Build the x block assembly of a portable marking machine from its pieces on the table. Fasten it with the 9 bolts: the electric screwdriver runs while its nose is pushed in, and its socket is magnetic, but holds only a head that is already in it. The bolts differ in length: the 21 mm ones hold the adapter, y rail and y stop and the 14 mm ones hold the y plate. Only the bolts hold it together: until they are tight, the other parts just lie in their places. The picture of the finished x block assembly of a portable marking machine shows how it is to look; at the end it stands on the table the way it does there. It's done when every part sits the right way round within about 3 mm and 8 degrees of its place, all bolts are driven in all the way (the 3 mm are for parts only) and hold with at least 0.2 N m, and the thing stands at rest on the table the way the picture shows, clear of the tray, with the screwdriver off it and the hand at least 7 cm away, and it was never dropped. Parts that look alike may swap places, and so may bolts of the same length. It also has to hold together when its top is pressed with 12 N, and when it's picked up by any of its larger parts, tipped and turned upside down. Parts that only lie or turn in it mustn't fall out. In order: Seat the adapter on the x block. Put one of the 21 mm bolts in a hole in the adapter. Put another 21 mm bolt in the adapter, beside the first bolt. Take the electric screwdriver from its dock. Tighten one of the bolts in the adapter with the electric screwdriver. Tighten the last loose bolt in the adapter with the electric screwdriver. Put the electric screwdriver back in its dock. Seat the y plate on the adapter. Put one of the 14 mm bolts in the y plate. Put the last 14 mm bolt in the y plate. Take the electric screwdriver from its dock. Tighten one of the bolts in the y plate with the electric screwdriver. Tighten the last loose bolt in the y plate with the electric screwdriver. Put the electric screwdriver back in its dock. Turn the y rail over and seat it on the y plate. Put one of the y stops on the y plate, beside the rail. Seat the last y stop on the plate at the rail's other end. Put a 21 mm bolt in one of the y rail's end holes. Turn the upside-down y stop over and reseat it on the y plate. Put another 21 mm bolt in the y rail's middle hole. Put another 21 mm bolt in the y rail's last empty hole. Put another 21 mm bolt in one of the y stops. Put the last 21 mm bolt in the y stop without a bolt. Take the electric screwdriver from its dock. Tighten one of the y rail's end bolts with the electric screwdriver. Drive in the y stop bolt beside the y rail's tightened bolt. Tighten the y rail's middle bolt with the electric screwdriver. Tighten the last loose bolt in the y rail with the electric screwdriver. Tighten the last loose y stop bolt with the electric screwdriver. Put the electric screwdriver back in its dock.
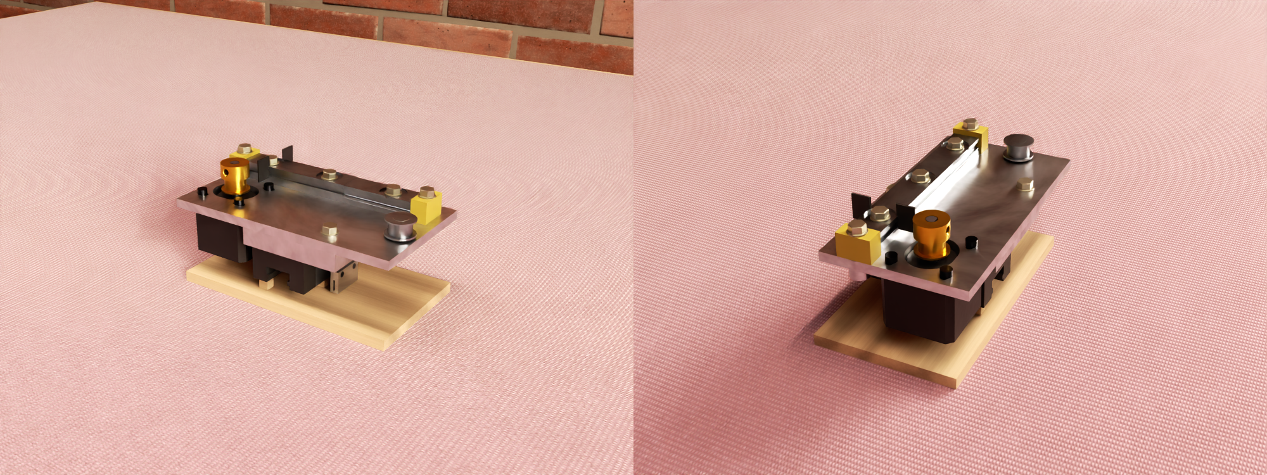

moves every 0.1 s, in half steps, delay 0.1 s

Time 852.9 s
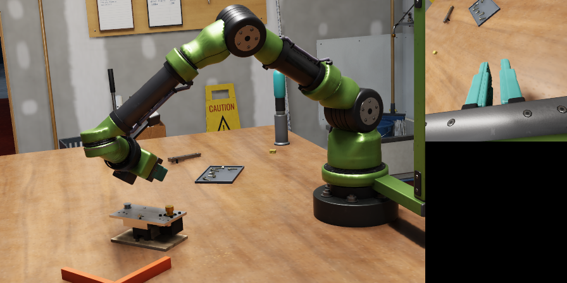C512 R467584585536552578576532443016e511511542

R519504589482538532500
R522506590484540531500
R522508590484540531500
R524510591484542531500
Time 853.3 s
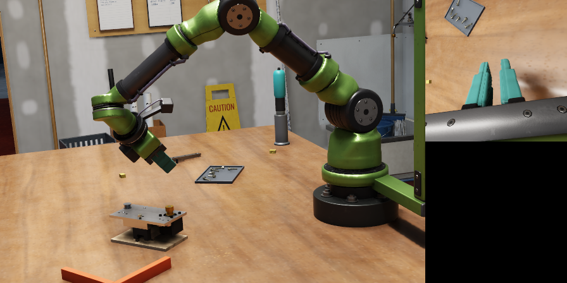C512 R471585604542570557548537420016e511503557

R524512591484542531500
R525512589486542531500
R527512588488544532500
R529514585488544532500
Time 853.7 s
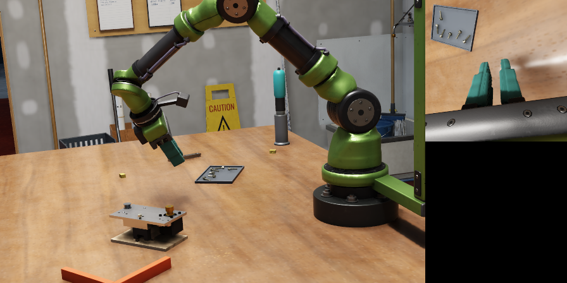C512 R476588623538585535512534407016e513499572

R526514584488546532500
R526516584487546530500
R527518588489546529500
R529520587490546531500
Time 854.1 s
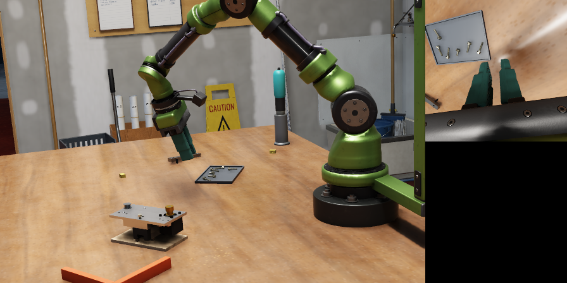C512 R481591642526595516472523407016e516498586

R529522585492546531500
R528522577492540526500
R526520565493534522500
R518514549496526518500
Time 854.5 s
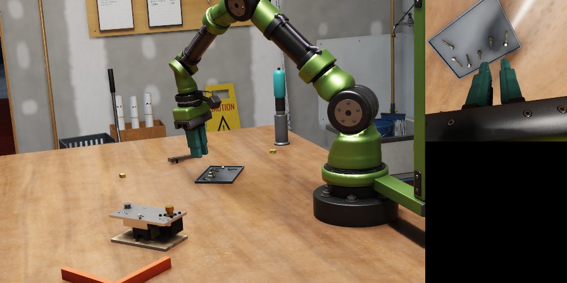C512 R487595660509600503440508420016e519500600

R512510532496516512500
R505506515498508505500
R502502506
hold
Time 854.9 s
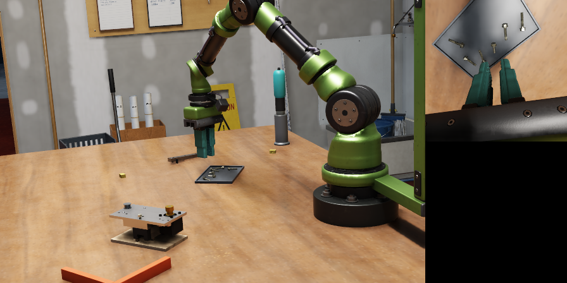C512 R490598667500600499429499429016e521502607

hold
hold
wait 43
R500500500501500502496
R501504497501502502500
